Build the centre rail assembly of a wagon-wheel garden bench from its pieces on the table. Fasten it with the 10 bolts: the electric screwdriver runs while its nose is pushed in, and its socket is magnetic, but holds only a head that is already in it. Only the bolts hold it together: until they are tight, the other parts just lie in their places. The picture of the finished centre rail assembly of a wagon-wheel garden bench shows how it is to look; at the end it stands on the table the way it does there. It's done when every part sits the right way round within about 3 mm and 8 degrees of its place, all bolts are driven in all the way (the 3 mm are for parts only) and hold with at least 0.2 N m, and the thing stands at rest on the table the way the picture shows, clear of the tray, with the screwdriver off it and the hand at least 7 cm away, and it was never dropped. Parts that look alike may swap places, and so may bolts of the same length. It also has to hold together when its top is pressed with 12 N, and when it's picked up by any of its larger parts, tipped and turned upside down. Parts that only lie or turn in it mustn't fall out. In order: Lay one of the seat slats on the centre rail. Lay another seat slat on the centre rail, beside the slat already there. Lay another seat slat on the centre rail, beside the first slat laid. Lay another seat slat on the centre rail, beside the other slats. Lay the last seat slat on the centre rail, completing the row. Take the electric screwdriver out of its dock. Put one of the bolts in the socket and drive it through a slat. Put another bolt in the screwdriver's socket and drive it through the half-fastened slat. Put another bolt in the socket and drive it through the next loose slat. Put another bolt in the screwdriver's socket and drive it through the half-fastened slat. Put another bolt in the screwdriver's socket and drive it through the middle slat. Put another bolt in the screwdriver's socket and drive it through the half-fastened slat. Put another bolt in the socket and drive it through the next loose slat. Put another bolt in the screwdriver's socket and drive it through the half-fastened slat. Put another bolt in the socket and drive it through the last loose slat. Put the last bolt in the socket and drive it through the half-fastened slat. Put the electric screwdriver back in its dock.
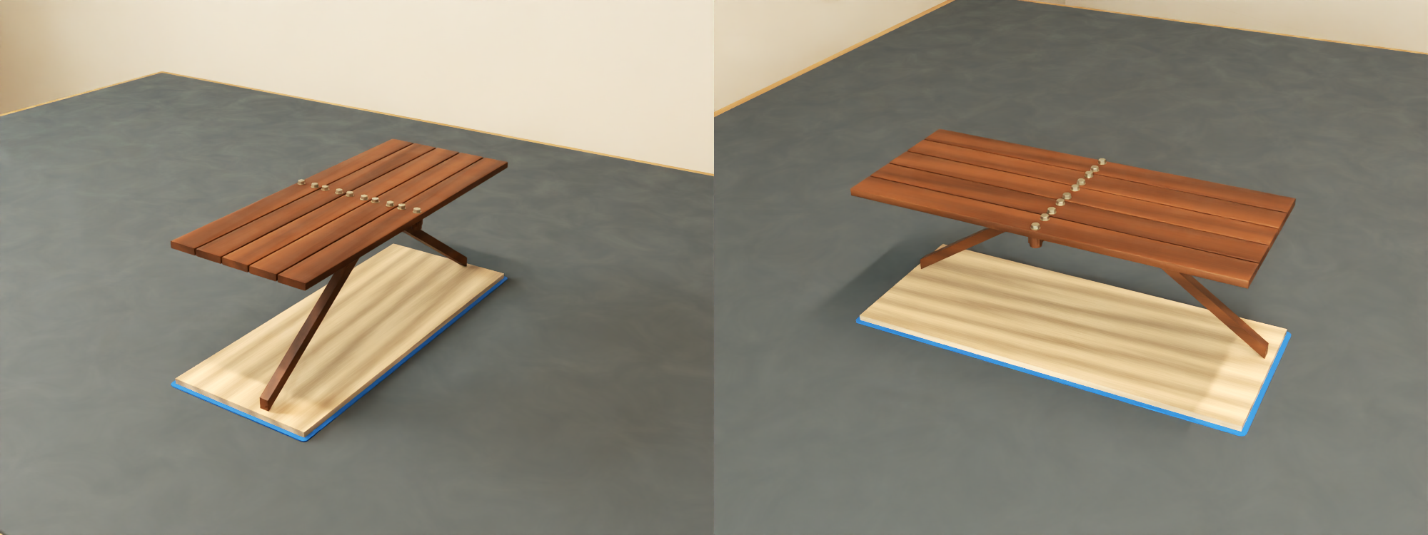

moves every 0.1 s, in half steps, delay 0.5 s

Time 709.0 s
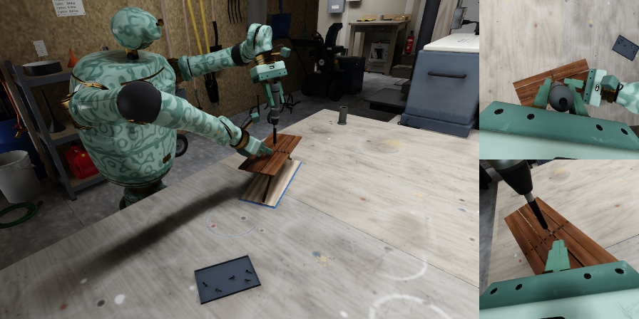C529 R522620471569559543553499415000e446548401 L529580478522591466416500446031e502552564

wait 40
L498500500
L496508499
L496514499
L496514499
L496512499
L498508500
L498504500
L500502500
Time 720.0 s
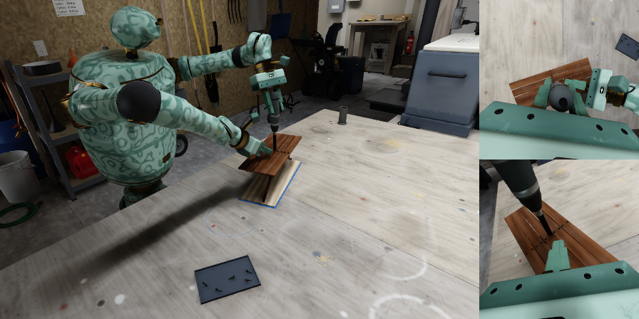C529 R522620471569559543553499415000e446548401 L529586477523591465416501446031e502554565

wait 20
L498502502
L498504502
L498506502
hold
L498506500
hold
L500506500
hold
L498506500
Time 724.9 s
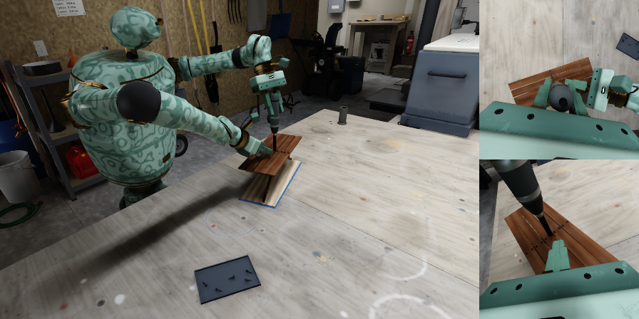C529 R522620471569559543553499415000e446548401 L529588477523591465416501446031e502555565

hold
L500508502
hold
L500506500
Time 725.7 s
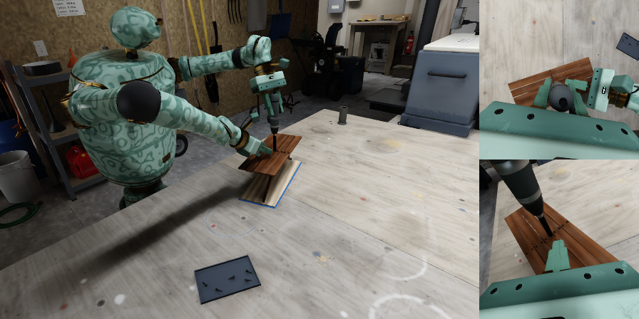C529 R522620471569559543553499415000e446548401 L529588477523591465416501446031e502555565

hold
L498508500
hold
hold
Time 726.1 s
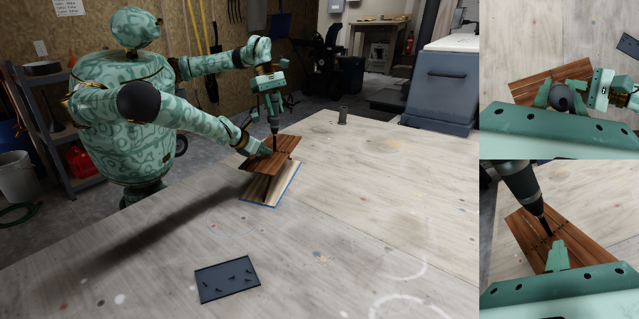C529 R522620471569559543553499415000e446548401 L529588477523591465416501446031e502555565

hold
hold
hold
hold
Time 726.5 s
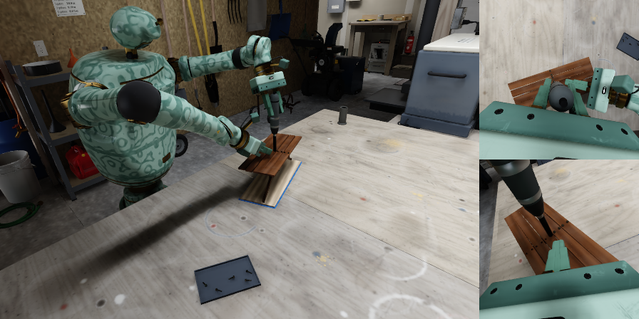C529 R522620471569559543553499415000e446548401 L529588477523591465416501446031e502555565

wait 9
Le500492502
hold
R498500500
hold
hold
hold
hold
hold
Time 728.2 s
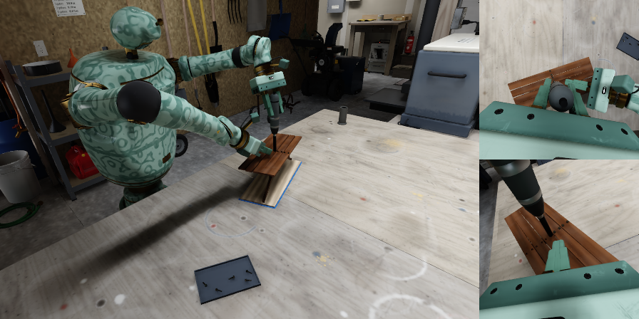C529 R522620471569559543553499415000e446548401 L529588477523591465416501446031e502554566

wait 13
R500500500
R500504500
R500508500
R500510500
R500510500
R500510500
R498508498
R498500500 L500498500500500500500
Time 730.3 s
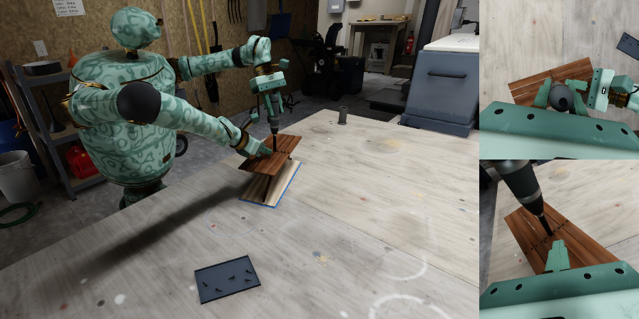C529 R522621471569559543553499415000e446549401 L529588477523591465416501446031e502554566

hold
hold
R500500500
hold
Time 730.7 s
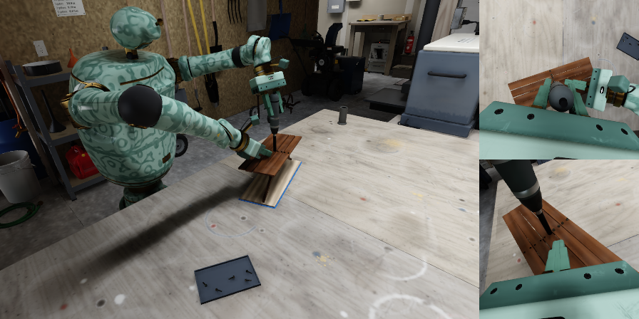C529 R522622471569558543553499415000e446551400 L528588477524591465416501446031e502554566

hold
hold
hold
hold
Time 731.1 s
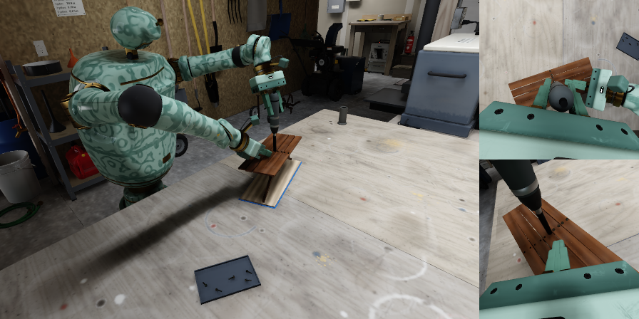C529 R522622471569558543553499415000e446550400 L528588477524591465416501446031e502553565

hold
L500500500
L500496500
L500490500
L500482500
L498470502
L496462501
L498468502
hold
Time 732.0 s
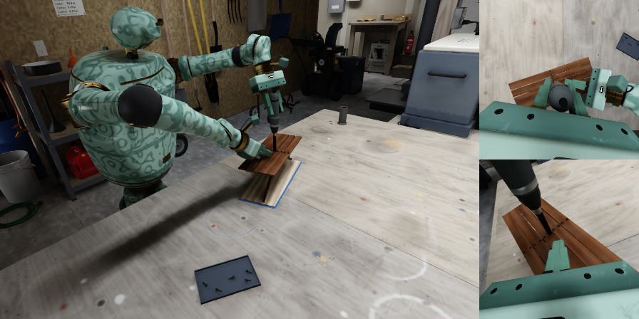C529 R522622471569559543553499415000e446550400 L528587477524591465416501446031e502553565

L500494500
hold
hold
hold
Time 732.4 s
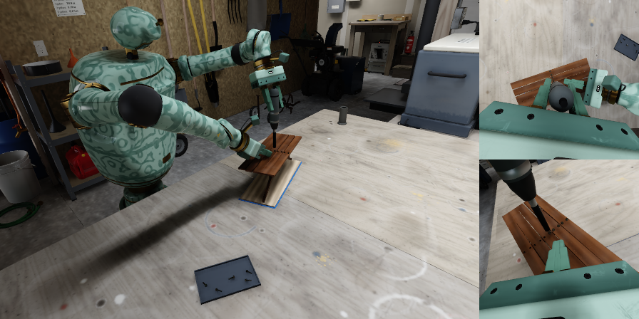C529 R522622471569559543553499415000e446550400 L528583477523591465416501446031e502550565

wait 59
R498500500500500500514
R496490499500500500506 L498494500
R492476499500500500508 L498488500
R488458488498504500500 L499480496
R481448470496508497500 L499474492
R476454445494514491500 L503468482
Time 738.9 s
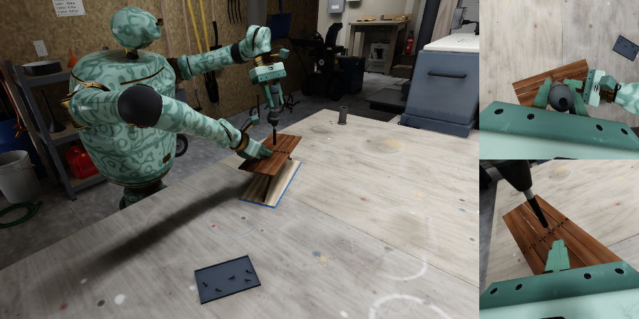C529 R522622471569559543553499415000e446550400 L529581477523591465416501446031e502549565

R475474416490524486500 L507462475
R476490396488532488500e445518445 L507458471
R476500388485534493500e443532445 L507458473
R472506387483536503500e442536449 L504460476
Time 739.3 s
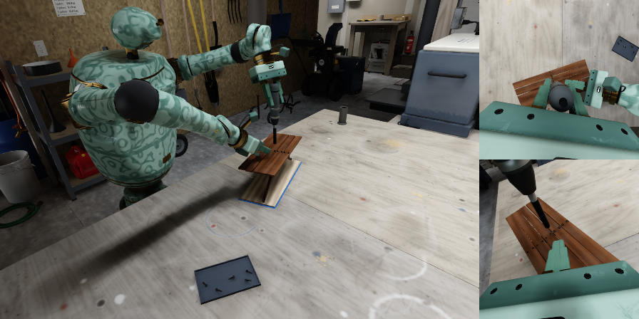C529 R521618470569559542552499415000e444546400 L529579477523591465416501446031e501548564

R466512388482536511500e443534455 L503470482500500502500
R464516388483532517500e449518466 L502474488
R463524392483530525504e458510476 L501482492
R469530393486528532500e465510481 L503488496
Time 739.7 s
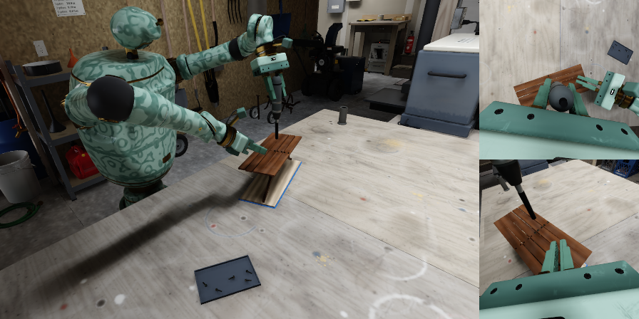C529 R516611453579555526538490408006e434544390 L530572472523591465416501446031e500544558

R470532397489524537504e476502489
R466544400492518543500e481512490
R467542400496512544500
R463550404500508545500
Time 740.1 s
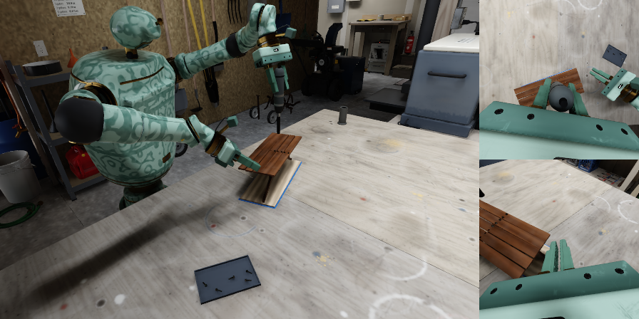C529 R509614429579561500515480403006e422550381 L531566468522591465416500446031e498541551

R462554410504504543500e493522493
R463556416508500542500
R462560418512496543500
R463554422515492539500
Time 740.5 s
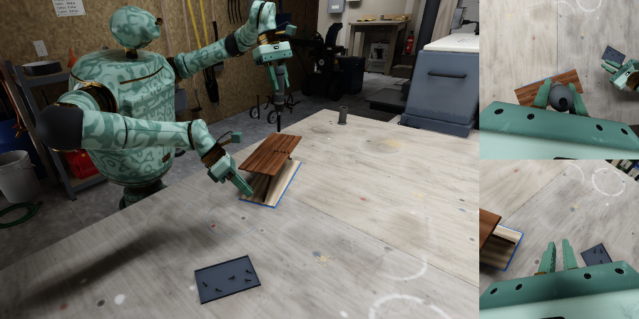C529 R502621407559579482505474403014e415552378 L531564467522591465416500446031e497539550

R464554430518492536500e519542506
R472544442517492528500
R482532456512494521500
R490516476506496511500
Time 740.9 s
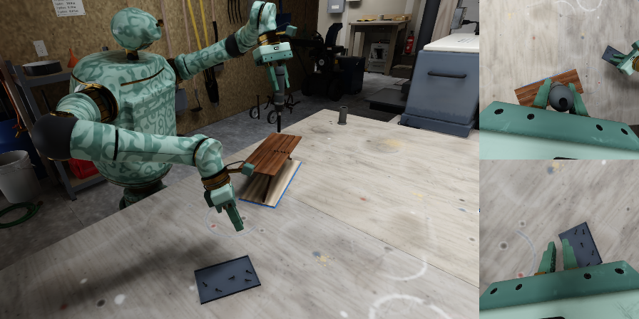C529 R494633388530594483510480403014e413556376 L532565467522591465416500446031e498541550

R496506491
hold
hold
hold
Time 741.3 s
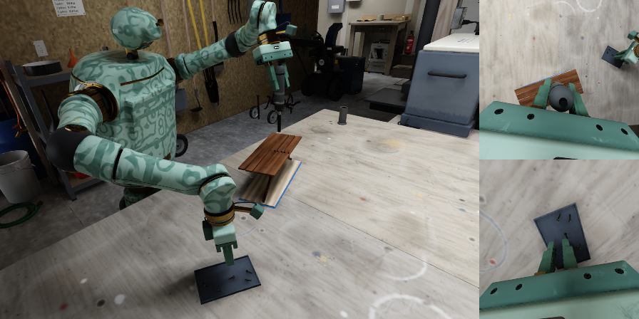C529 R487644372505600497519496402014e417563377 L532564467522591465416500446031e498540550

hold
hold
hold
hold
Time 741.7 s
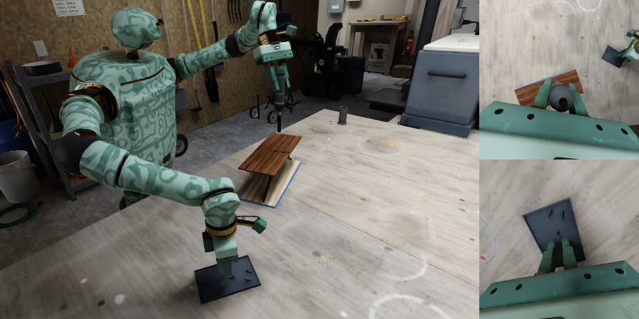C529 R486647369500600500520500402014e419565378 L532564467522591465416500446031e498540550

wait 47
R498498500500500500497
R498506500500500500507
R500516498
R500520498
R500520498
R500516500
R500514500
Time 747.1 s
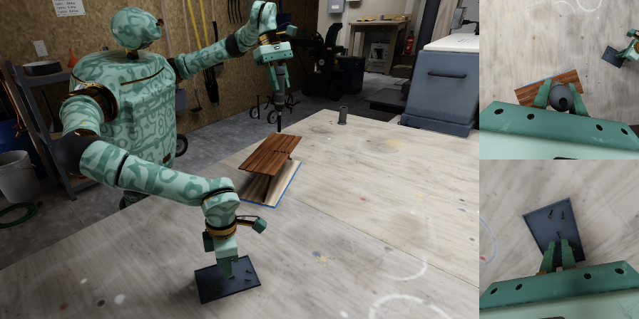C529 R486647369500600500520500402011e419565378 L532564467522591465416500446031e498540550

R502510500
hold
hold
hold
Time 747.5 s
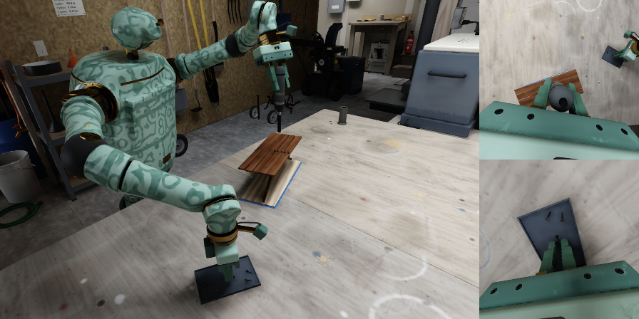C529 R486651369499600500520500402011e421567379 L532564467522591465416500446031e498540550

hold
R498498502
hold
hold
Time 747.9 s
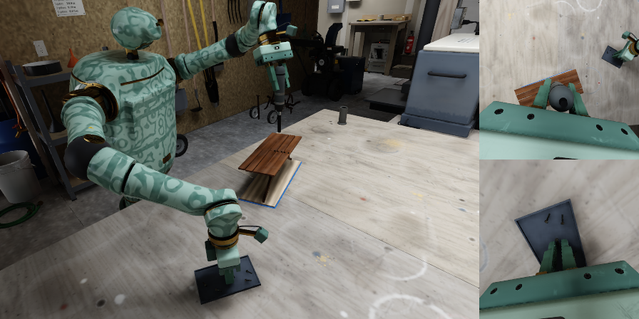C529 R487653369500600500520500402011e421569379 L532564467522591465416500446031e498540550

hold
R498500500
R498504500
R500506500
R500506500
R498498500
R500498500
R500498500
hold
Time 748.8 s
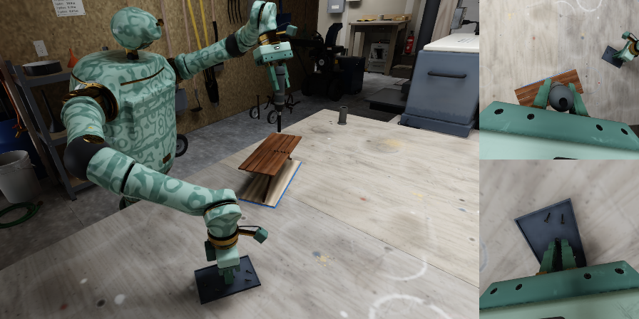C529 R486654369500600500520500402011e421569379 L532564467522591465416500446031e498540550

hold
hold
hold
hold
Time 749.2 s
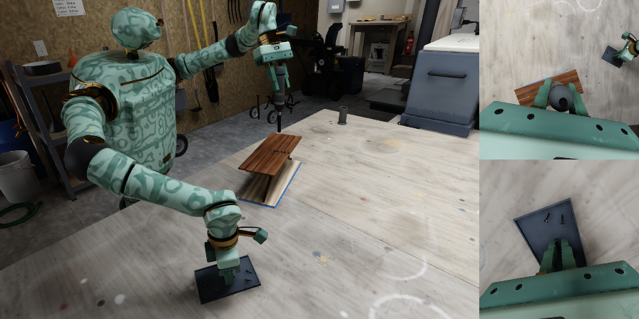C529 R486654368500600500520500402011e421569379 L532565467522591465416500446031e498540550

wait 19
R500498502500500500496
hold
hold
hold
hold
hold
hold
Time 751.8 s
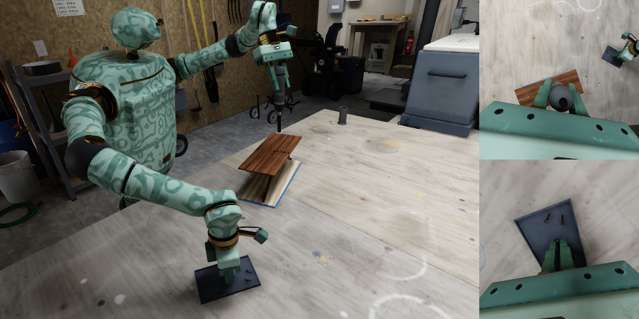C529 R487654369500600500520500402004e422569379 L532564467522591465416500446031e498540550

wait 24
R498498500498498500495
hold
R498498500500500500500
R500500502
R500500502
hold
hold
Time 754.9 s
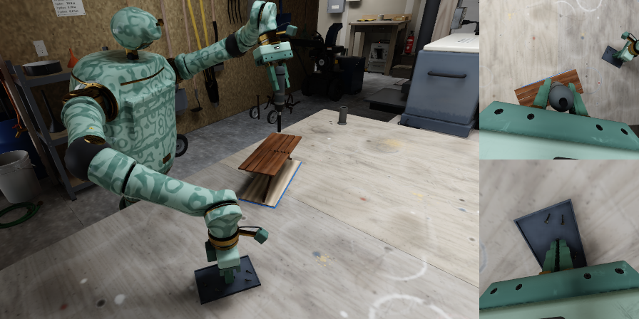C529 R487654369500600499521499402002e422569379 L532564467522591465416500446031e498540550

hold
hold
hold
hold
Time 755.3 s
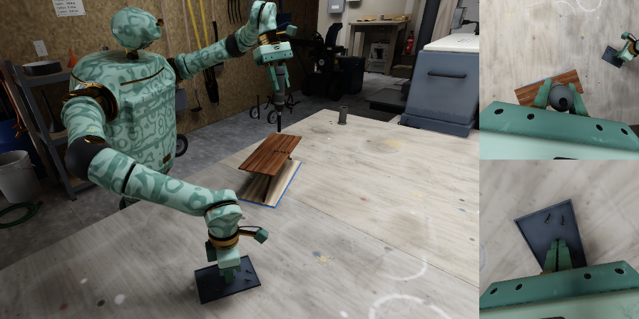C529 R487654369500600499521500402001e422569379 L532564467522591465416500446031e498540550

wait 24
R500488502
R500472502
R504456511499500496500
R510448522495500493500
R518450546490498486500
R525458572488498477500
R531462587489496470500
R536460592492494464500
R537462596495494460500e491488496
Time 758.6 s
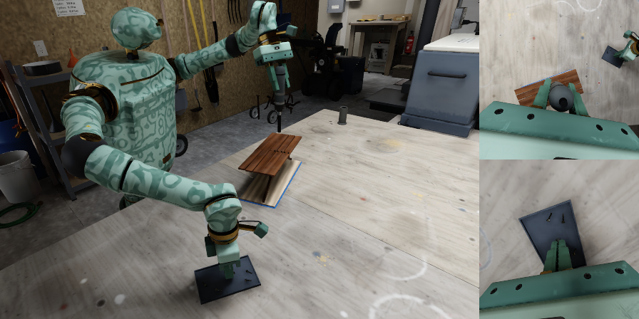C529 R487649369501600499521499402001e420567378 L532564467522591465416500446031e498540550

R536464600500492457500
R534466602506488456500
R534464602510488455500
R536462602517486454500
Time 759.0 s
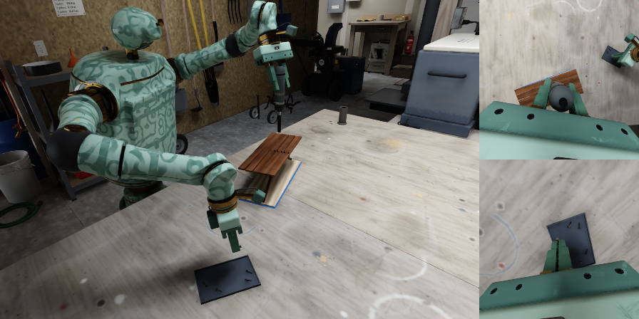C529 R493640383516598491521487403001e416562377 L532564467522591465416500446031e498540550

R540458603520484455500
R538460603523482453500
R534462602525480454500
R530458603529476454500
